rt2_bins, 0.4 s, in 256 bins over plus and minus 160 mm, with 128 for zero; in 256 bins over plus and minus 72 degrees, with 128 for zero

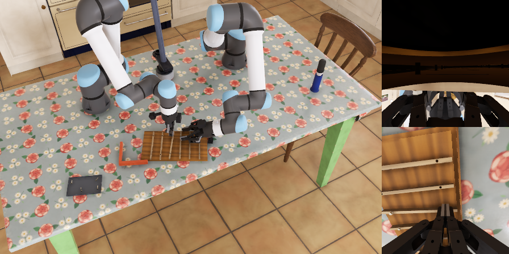R 451 -152 805, 0 1 -100, -84 54 0, 0. L 491 -93 802, -50 -78 -37, 84 -54 1, 51. Camera 1603 -565 2151, -62 28 -73, 42 91 -1

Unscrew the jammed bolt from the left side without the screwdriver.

0 128 128 128 128 128 128 255 128 128 128 128 128 128 104
